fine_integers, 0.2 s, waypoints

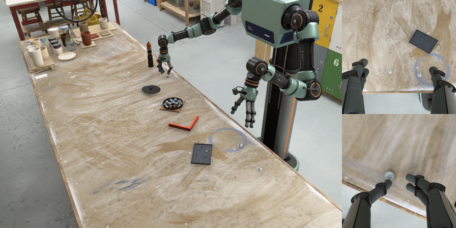R 411 -621 36, 0 0 -100, 54 -84 0, 29, tips 0 -24 146, 12 23 147, -12 23 147. L 503 358 257, 36 10 -93, -14 -98 -16, 126, tips 0 75 145, 12 -74 147, -12 -74 147. Base. Camera 1275 1287 1108, -35 -75 -57, -89 46 -6
41069,-62113,3562,-30102,-8894,54,2936,0,-2381,14565,1152,2263,14656,-1151,2268,14694,50293,35816,25721,-29462,2547,-5342,12610,0,7512,14546,1151,-7407,14654,-1151,-7407,14654,0,0,0

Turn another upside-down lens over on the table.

41046,-62155,3145,-30137,-8882,22,2950,0,-2390,14562,1151,2272,14651,-1152,2278,14689,50254,35821,25727,-29452,2550,-5346,12610,0,7516,14544,1151,-7410,14652,-1152,-7410,14652,-1,-1,-2
